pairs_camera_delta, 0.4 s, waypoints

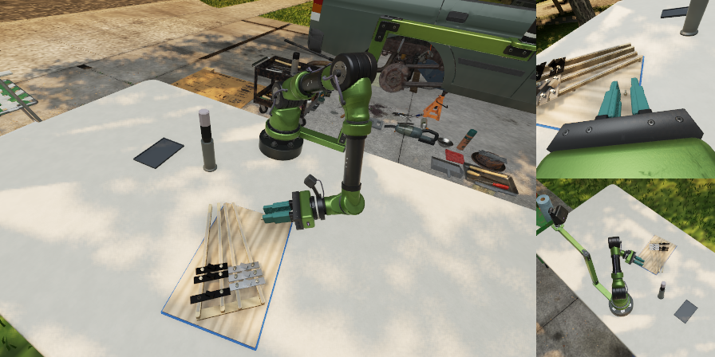R 0 99 665, -96 16 21, 4 -69 72, 21. Camera 562, 8 -72 -69

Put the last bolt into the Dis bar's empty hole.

position x=-4 y=+8 z=+3
